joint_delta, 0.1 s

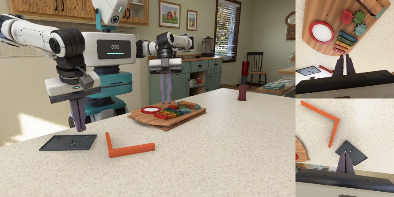R joints 108 45 -120 66 -58 96 24, 482 -347 63, -32 14 -94, -17 -98 -9, 2. L joints 95 22 -91 95 -99 67 -153, 538 -25 95, 34 -32 -89, 74 67 4, 10. Torso joints 226. Base. Camera 1026 -543 283, -73 63 -25, 66 75 -2

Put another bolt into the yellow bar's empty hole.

R477510546488523509336501 L529448489547452520557503 B500500500
